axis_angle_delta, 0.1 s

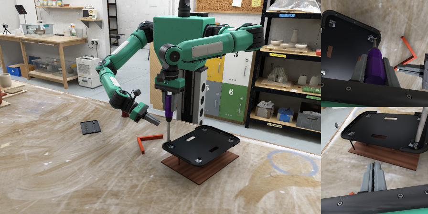R 616 152 128, -23 86 -45, 97 26 0, 2. L 702 260 259, 1 0 -100, -6 -100 0, 29. Base. Camera 1541 709 650, -80 -47 -38, -51 86 1

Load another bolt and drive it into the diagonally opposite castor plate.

right position: 0.0 0.0 0.0; gripper: 0.4
left position: 0.0 0.0 0.7; gripper: 1.9
base: 0.0 0.0 0.0
